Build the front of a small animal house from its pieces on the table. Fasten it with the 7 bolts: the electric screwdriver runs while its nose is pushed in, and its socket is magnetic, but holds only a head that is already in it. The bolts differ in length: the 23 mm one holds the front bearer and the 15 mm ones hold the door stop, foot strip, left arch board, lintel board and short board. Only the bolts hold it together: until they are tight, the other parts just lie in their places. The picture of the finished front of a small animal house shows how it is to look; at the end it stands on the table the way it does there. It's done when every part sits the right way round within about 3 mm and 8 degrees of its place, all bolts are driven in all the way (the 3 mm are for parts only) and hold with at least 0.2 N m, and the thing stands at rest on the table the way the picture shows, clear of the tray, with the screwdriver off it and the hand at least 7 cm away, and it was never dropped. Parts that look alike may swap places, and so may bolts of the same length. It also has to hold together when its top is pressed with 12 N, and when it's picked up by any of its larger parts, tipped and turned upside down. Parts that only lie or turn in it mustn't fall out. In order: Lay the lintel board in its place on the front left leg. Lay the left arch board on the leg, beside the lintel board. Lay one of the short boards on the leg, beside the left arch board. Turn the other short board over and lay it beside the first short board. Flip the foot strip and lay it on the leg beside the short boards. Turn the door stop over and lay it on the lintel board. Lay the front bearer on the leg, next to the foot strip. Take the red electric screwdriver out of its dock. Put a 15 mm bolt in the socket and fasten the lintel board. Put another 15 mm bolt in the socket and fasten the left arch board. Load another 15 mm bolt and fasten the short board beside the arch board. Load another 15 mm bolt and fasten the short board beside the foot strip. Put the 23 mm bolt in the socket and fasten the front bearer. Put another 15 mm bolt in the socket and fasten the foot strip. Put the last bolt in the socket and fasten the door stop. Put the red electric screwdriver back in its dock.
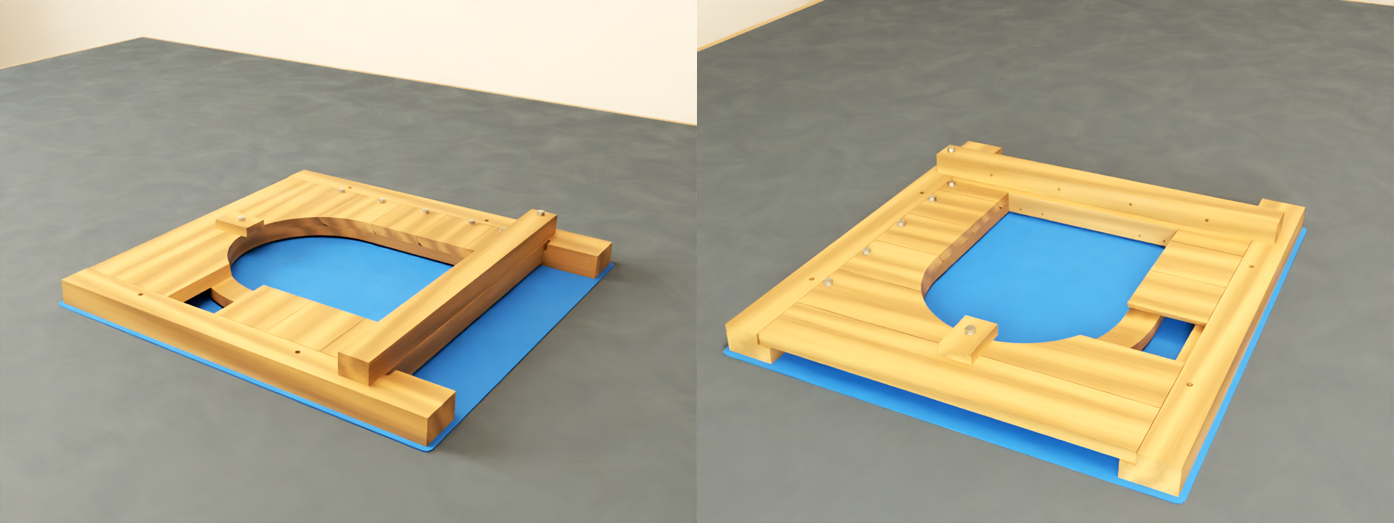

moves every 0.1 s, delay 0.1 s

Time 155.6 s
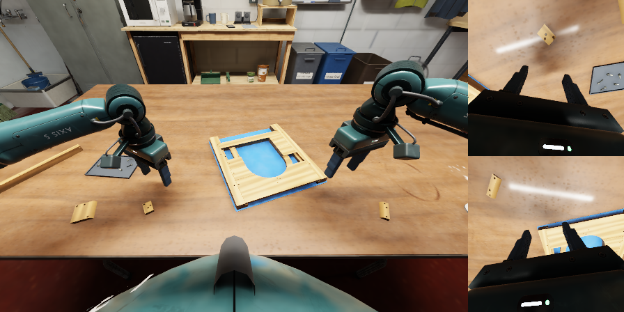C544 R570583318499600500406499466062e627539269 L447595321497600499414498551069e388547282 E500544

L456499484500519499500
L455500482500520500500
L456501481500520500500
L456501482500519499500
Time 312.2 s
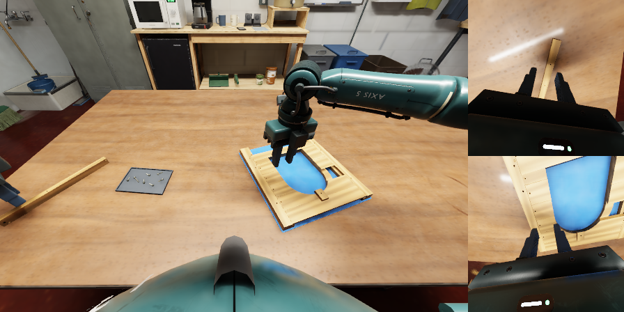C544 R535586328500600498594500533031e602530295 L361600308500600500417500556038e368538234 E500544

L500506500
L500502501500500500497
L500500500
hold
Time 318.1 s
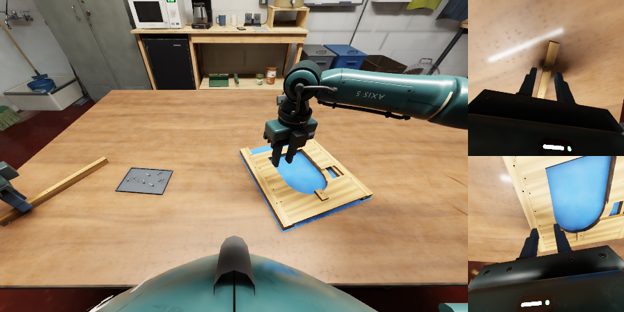C544 R535586328500600498594500533031e602530295 L360607308499600500417499556036e368539235 E500544

L500505501
hold
L500501500500500500493
hold
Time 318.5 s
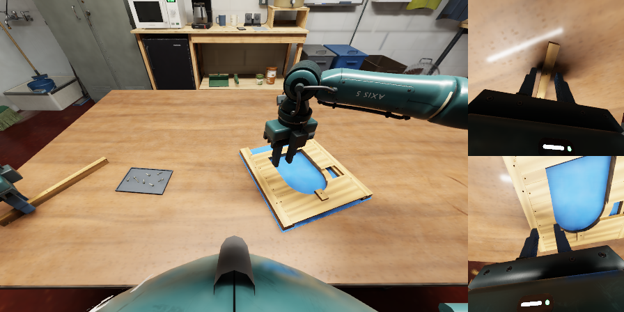C544 R535586328500600498594500533031e602530295 L359609309499600500417499556036e368539236 E500544

hold
L500500500500500500493
hold
L500500500500500500493
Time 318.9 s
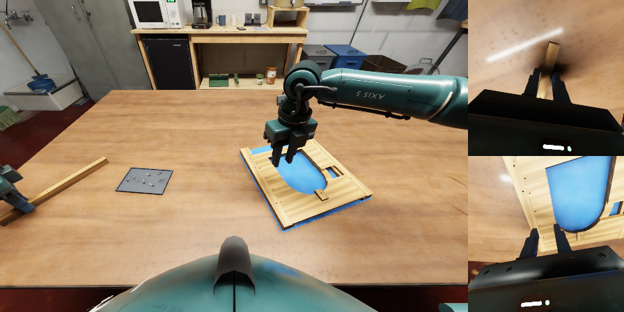C544 R535586328500600498594500533031e602530295 L359609309499600500417499556022e368539236 E500544

hold
L500500500500500500494
hold
L500500500500500500494
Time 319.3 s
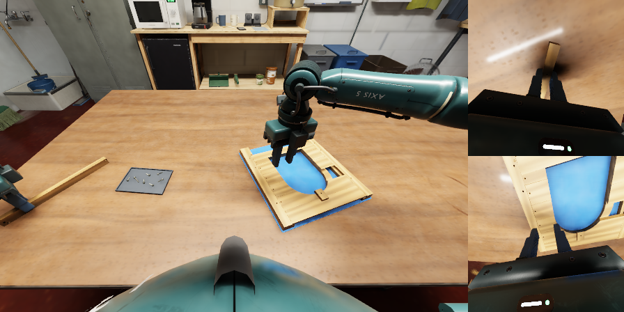C544 R535586328500600498594500533031e602530295 L359609309499600500417499556015e368539236 E500544

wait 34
R500499500499499500500 L500498500
R499496500498498501500 L500494499
R498491500497496503500 L500488499
R497486500494493505500 L500481499
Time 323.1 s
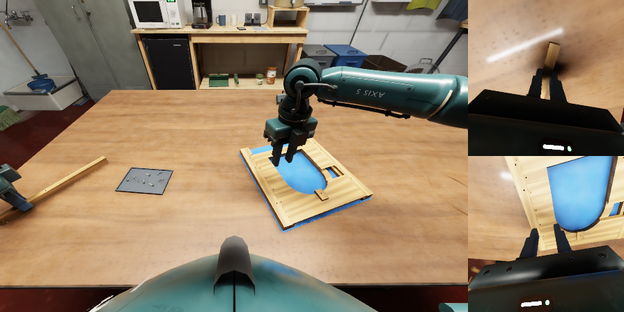C544 R535585328499600496594502535031e602530295 L359608308499600500417499556015e368539235 E500544

R496482500492490506503 L503476501501501500500
R496479500491488508500 L507473503502502499500
R496477500490487509504 L515475504502505498500
R495476501490486510500 L526479507504509498500
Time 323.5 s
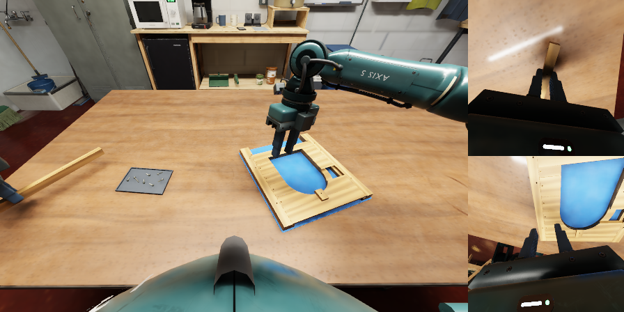C544 R534576329490598483586517548038e601530295 L362597309500600502418499558015e368538234 E500544

R494476501490486511500 L536484510506513497500
R495476501491487511500 L543486511508515496500
R496475501491488511504 L547487513509516496500
R496475500491488512500 L548488513510516497500
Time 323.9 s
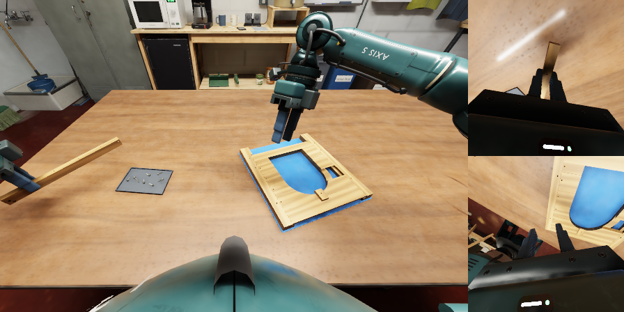C544 R531565329480592466570538560042e597530297 L378590313505599511432495573015e368537233 E500544

R495475500492488513500e490491504 L549489513510516497500
R495476501493488513500 L549489513510516498500
R496478500493490512500e490489503 L549490512510516499500
R496484498494492510500 L548491513511515499500
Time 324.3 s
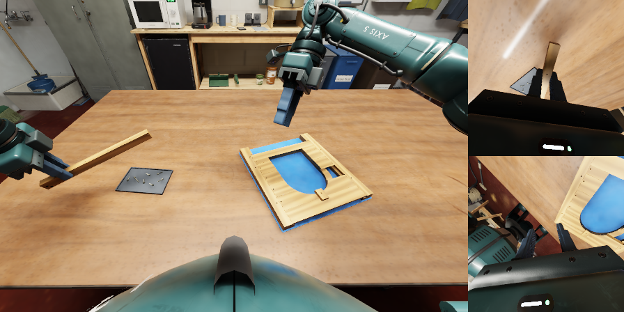C544 R529554329470582451549557566042e593527299 L399585319512596524451485586015e368538235 E500544

R495491496496494507500 L548491513511515499500
R495500494498497504500 L548489513511516499500
R495507493499499502500 L549489513512516500500
R495510492e506503498 L548489513512515501500e505504524
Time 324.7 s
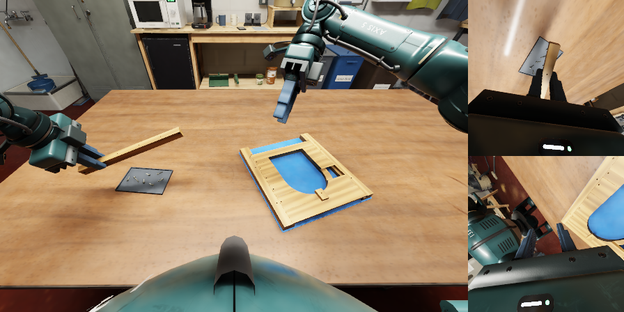C544 R528551327467577445539564566042e591526300 L421581325520591536472470591015e368540242 E500544

R495511492 L547489513512514502500
R496510493500500500500 L548489512512514502500
R497509494 L549489511513514502500
R497505496 L548488511513514502500
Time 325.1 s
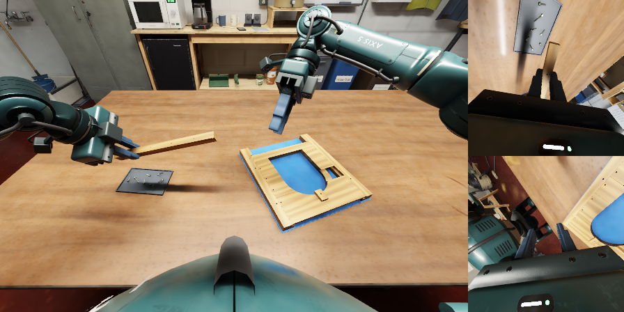C544 R525557324466576445538565566042e593528299 L442577330526584547493453588015e371544254 E500544

R498503498 L548487512513513503500e515505534
L548487512513513504500
L547487512514513504500
L547488512514512504500
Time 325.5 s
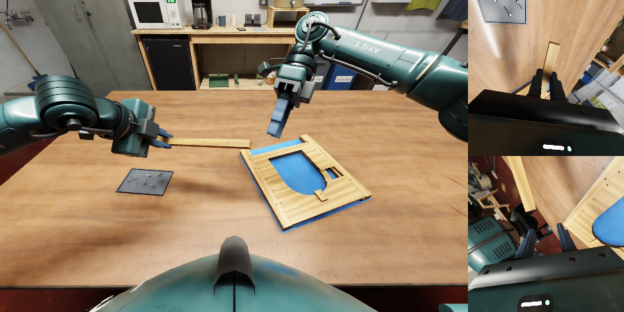C544 R525559323466576445538565566042e594530299 L463572335532576557513437576015e379548270 E500544

L544487511513511504500
L539488509512510504500
L531491507510508503500
L521494505507505502500e513498514
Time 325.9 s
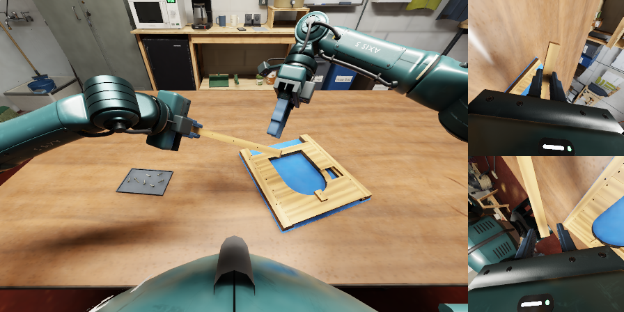C544 R525558323466576445538565566042e594530299 L481567340538566565529425560015e390550284 E500544

L512497503504503501500
hold
R500499499
hold
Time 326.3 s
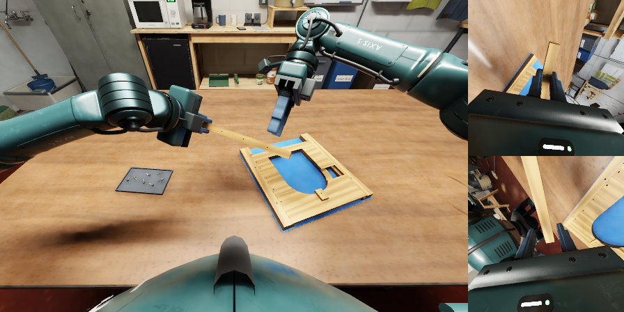C544 R525557323466576445538565566042e594529299 L486564341539563567532423555015e393548288 E500544

hold
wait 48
R500501500500500500493
R499503498
R499505496
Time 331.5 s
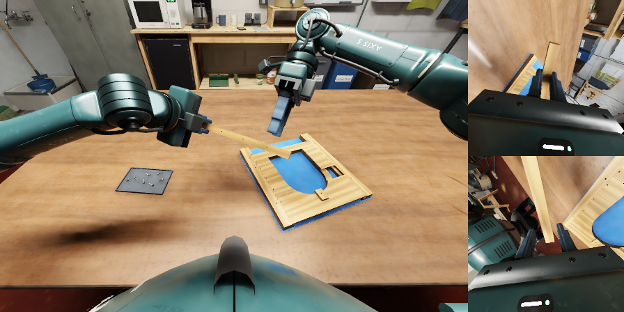C544 R525557323466576445538565566042e594529299 L485564341539564567532423555015e393548288 E500544

R498507495500500500504
R497509494
R497509493500500499493
R497507494
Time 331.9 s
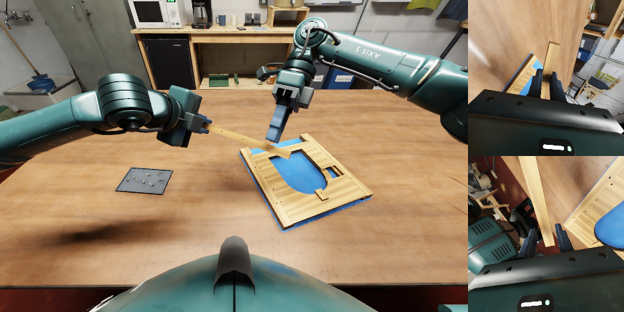C544 R524561320467576445538565566036e595531299 L485564341539564567532423555015e393548288 E500544

R498505497
R499503498
hold
R500500500500500500493
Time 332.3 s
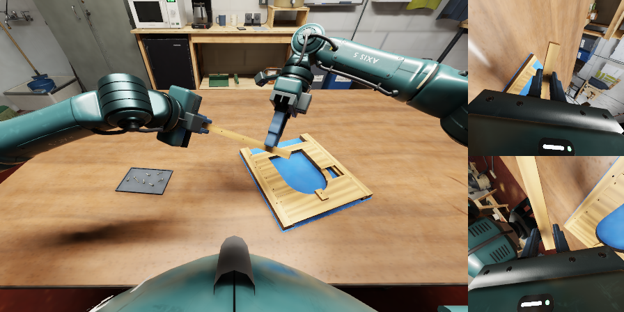C544 R523563319467576445539564566028e595531299 L485564341539564567532423555015e393548288 E500544

hold
R500500500500500500493
hold
hold
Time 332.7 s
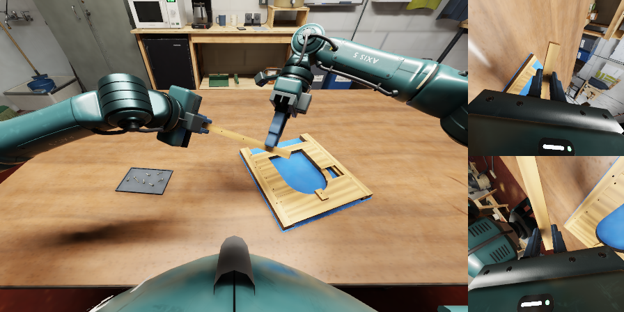C544 R523563319467576445539564566021e595532299 L485564341539563567532423555015e393548288 E500544

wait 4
Re497520503
hold
hold
hold
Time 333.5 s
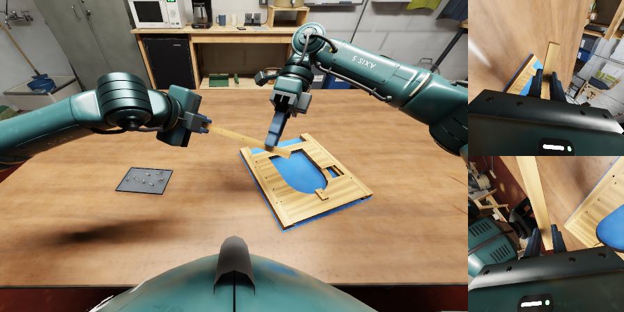C544 R523562319467576445539564566021e595536299 L485564341539564567532423555015e393548288 E500544

hold
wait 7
L500500500500500500515
L500500500500500500514
hold
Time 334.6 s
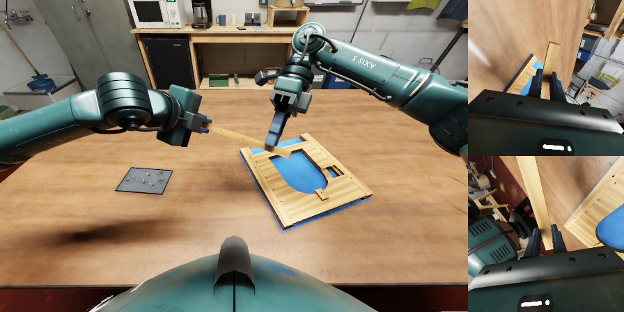C544 R523562319467577445539564566021e595536299 L485564341539564567532423555019e393548288 E500544

hold
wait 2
L500499499
L499498498
L498496497
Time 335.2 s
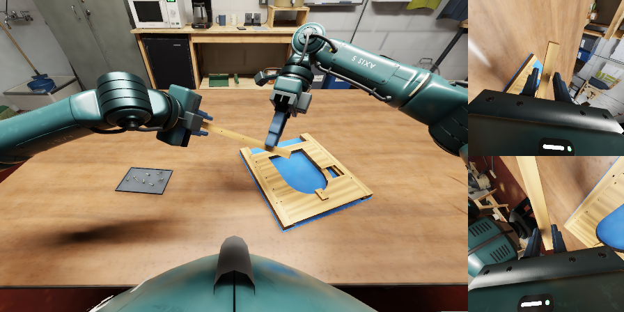C544 R523562319467576444539564566021e595536299 L485564341539564567532423555029e393548288 E500544

L495492493
L492489488
R500499501 L489488485498501502500
R501498502 L485492485496502505506
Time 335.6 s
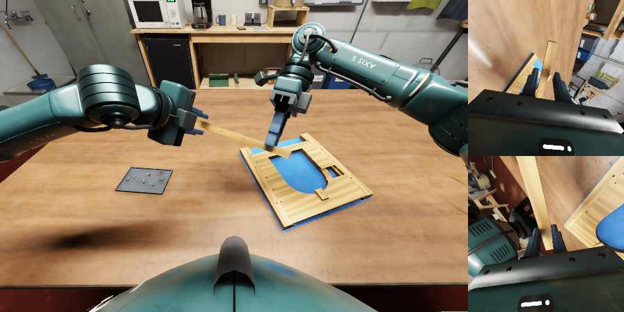C544 R523562319467576444539564566021e595536299 L483560337539564566533423555029e391546286 E500544

R504497505501499501500 L482502488492503508500
R508496510503498501500 L479512492489504511512
R515500518506495501500e499492500 L477521496485506514500
R520506525510491501500e500487499 L475527497483508516506e500495500
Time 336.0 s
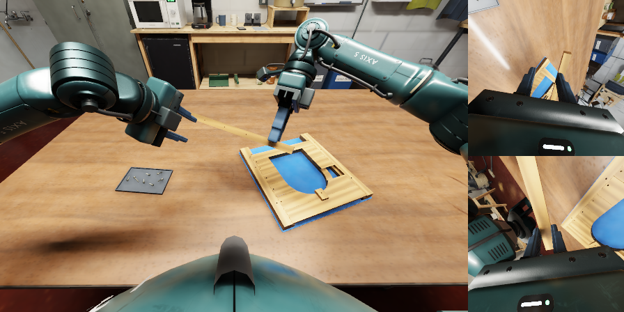C544 R526561322468578446537563569021e595535299 L474562332532577555546436562041e388542283 E500544

R525514531514488501500e501486499 L475529498482508516500
R529520534516486501500e502489498 L475530499481508516507
R532524536517485500500 L476532498481509515500
R533523537517484500500 L476529498481509514505
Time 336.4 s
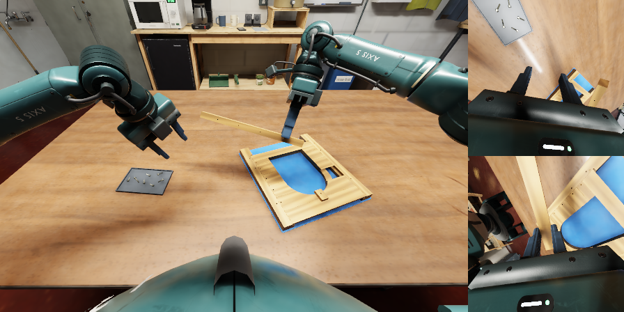C544 R537569336475587458521547586021e595531299 L463576331517595527566469569054e389541284 E500544

R532521536516483499500 L477523498483508512500
R532523537516483498500 L481518499486506509500
R531524537516483497500 L487512500491504506500
R531524536515483497500 L493507500495502504500
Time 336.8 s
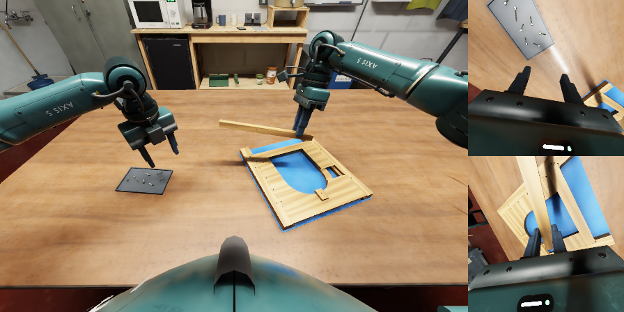C544 R552578352486596476499524597021e595532299 L454585331503600503576496565059e392543287 E500544

R531522536514482496500 L497503499498501502500
R530522535513483496500
R525522529511486496500
R519522521509490497500
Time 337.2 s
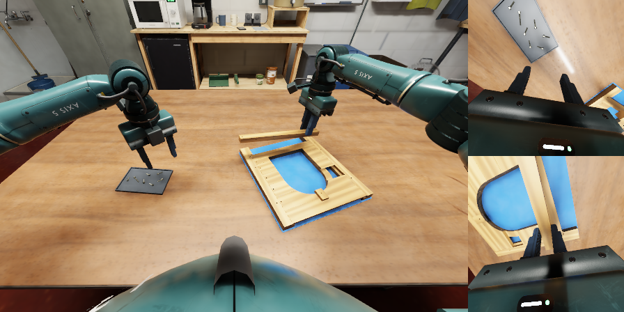C544 R565588367496600493475506597021e593535300 L453586330500600500577500564059e393543287 E500544

R511520512506494498500
R506518506503497499500
R501512502
R499508499
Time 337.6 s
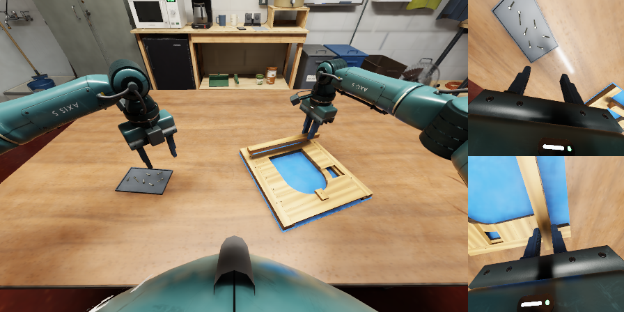C544 R570596372499600500467500594021e593539300 L453586330500600500577499564059e393543288 E500544

R499503499
hold
hold
hold
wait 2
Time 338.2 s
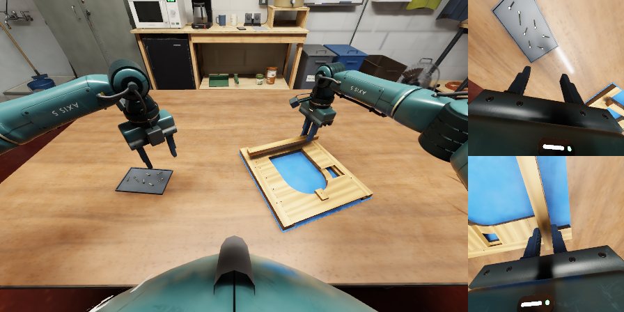C544 R569598372499600500467500594021e593540300 L453586330500600500577499564059e393543287 E500544

R500500500
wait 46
R500502500
R501505500
R501508500500500499500
R501509500
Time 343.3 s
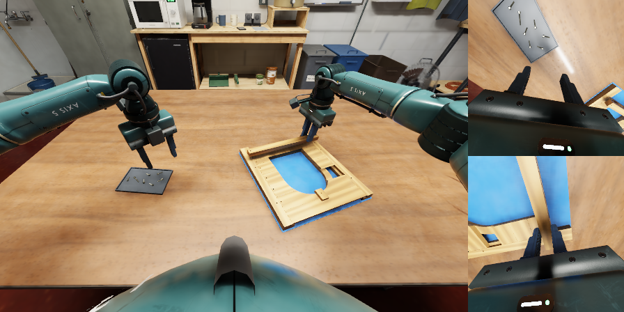C544 R570599372499600500467499594021e593540300 L453586330500600500577499564059e393543287 E500544

R500508500
R500505500
R500503500
R500502501
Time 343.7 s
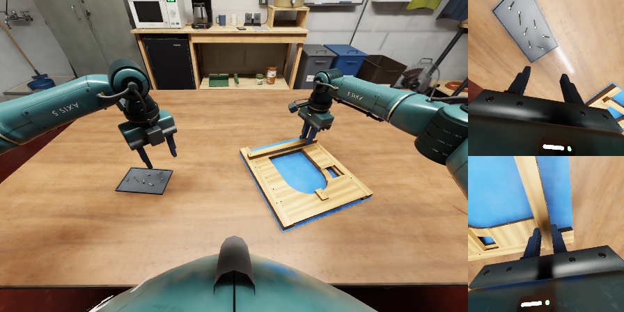C544 R570602372500600500467500594021e593541300 L453586330500600500577499564059e393543287 E500544

R499502501
hold
R499501500
R499501499
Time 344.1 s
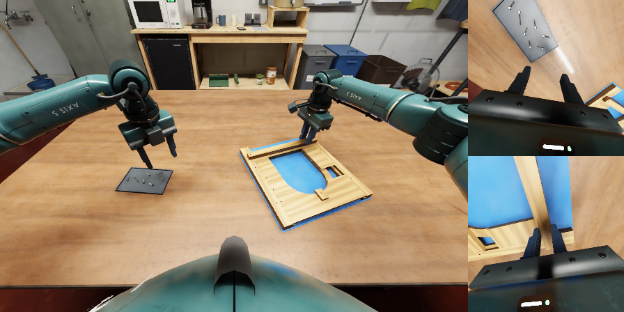C544 R570602372500600500467500594021e592542301 L453586331500600501577499564059e393543288 E500544

R500501498
hold
R501500498
R502500499
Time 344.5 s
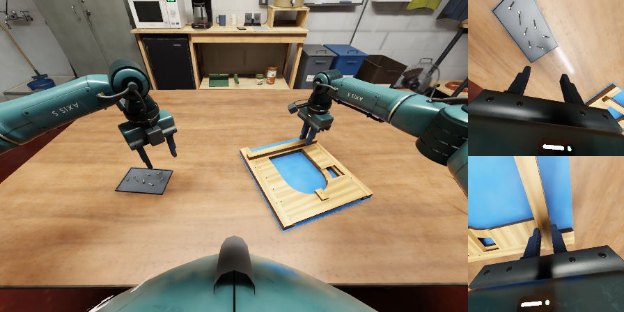C544 R569602372500600501467499594021e593542300 L453586330500600500577499564059e393543287 E500544

R503500499
R503500500
R503500501
hold
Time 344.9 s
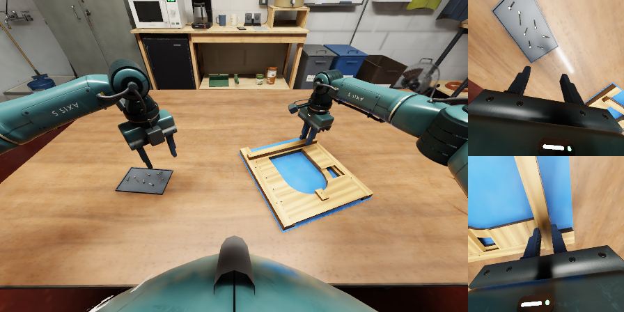C544 R570602372499600501467499594021e594542300 L453586330501600500577499564059e393543287 E500544

R502500502
hold
R501500502
hold
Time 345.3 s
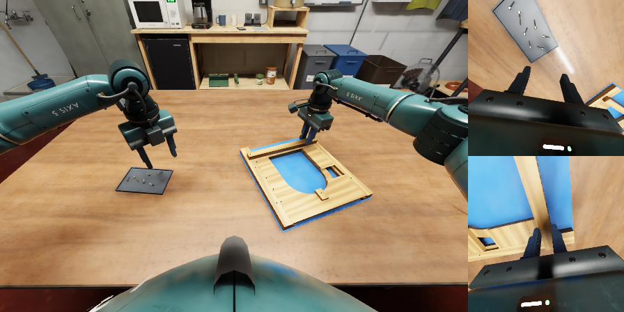C544 R570602372499600500467500594021e593542300 L453586331501600500577499564059e393543288 E500544

R501501501
R501501500500501499500
hold
R501501500500500500500
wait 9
Re501508499
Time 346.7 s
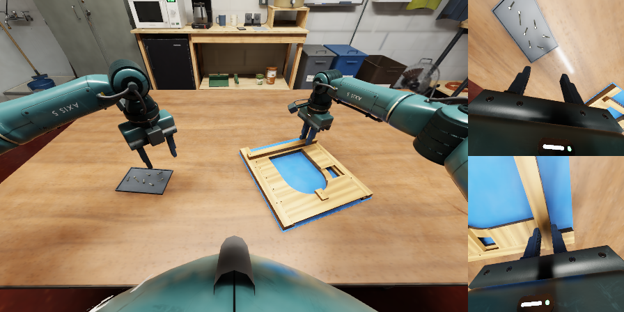C544 R570602372500600500467500594021e593542300 L453586331501600500577499564059e393543288 E500544

hold
hold
R501501500500500500514
R501501500500500500509
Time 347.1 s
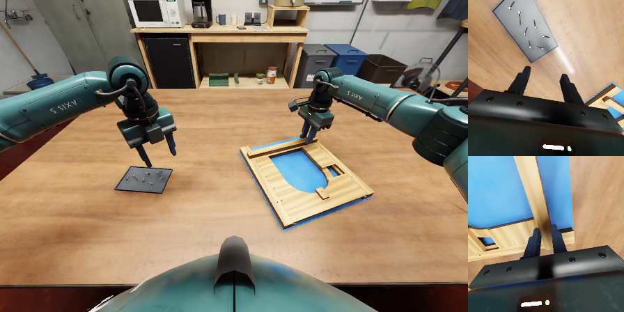C544 R570601372500600500467500594021e593542300 L453585331501600500577499564059e393543288 E500544

hold
hold
hold
hold
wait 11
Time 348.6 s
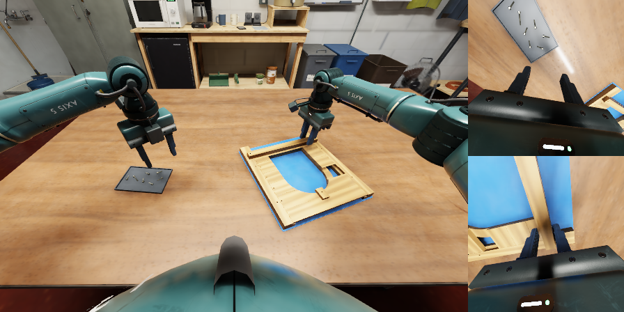C544 R570601372500600500467500594030e593542300 L453585331500600500577499564059e393543288 E500544

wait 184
R500498500
R500495500
R500489500
R499483500
R499477500
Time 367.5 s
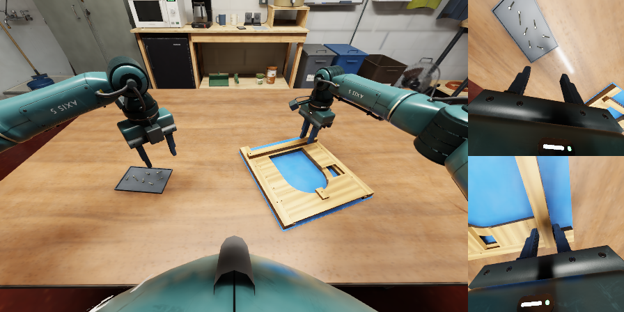C544 R570599372500600500467500594030e593541300 L453585330500600500577499564059e393543288 E500544

R500474500
R500474500
R500477500
R500482500
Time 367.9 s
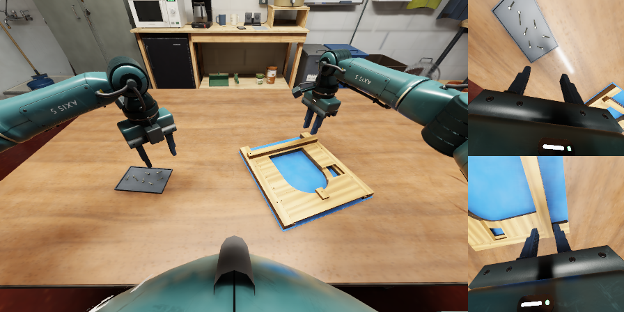C544 R570588372500600500467500594030e593537300 L453585331500600500577499564059e393543288 E500544

R500489500
R500495500
hold
hold
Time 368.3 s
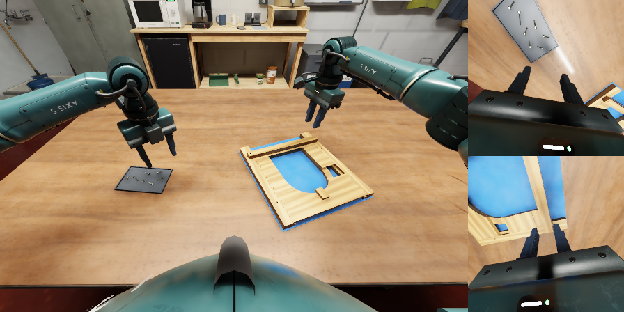C544 R570583372500600500467500594030e593534300 L453585331500600500577499564059e393543288 E500544

R500500500
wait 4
B499497500
B498494500
B497490500
B495486500
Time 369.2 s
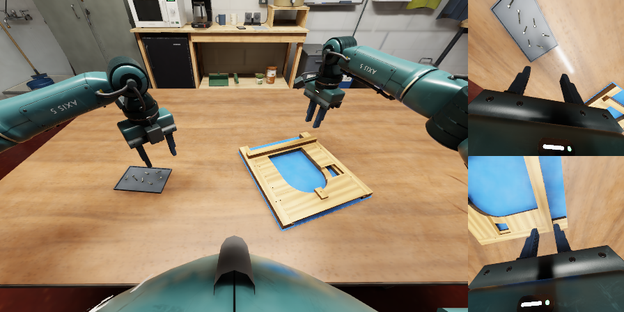C544 R570583372500600500467500594030e593534300 L453585331501600500577499564059e393543288 E500544

B494483500
B493480500
B492477500
B492474500
